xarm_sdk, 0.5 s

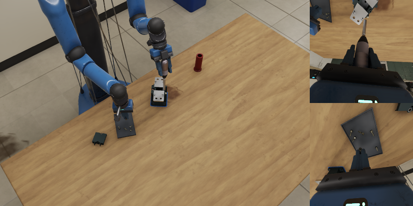R 487 -156 62, -1 10 -99, -64 -76 -7, 3. L 522 70 269, 45 -13 -88, 26 97 0, 39. Base. Camera 1242 -577 1359, -45 37 -81, 64 77 -1
right.set_servo_cartesian([487.5, -155.7, 62.0, -175.9, 4.1, -39.8])
right.set_gripper_position(26)
left.set_servo_cartesian([522.5, 70.0, 268.6, -179.8, 28.1, 165.0])
left.set_gripper_position(351)
base.move(0.0, 0.0, 0.0)

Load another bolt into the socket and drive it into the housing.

right.set_servo_cartesian([490.8, -146.7, 64.1, -174.4, 18.2, -75.4])
right.set_gripper_position(0)
left.set_servo_cartesian([522.8, -27.5, 288.7, -179.1, 28.2, 164.4])
left.set_gripper_position(9)
base.move(0.0, -0.1, 0.0)
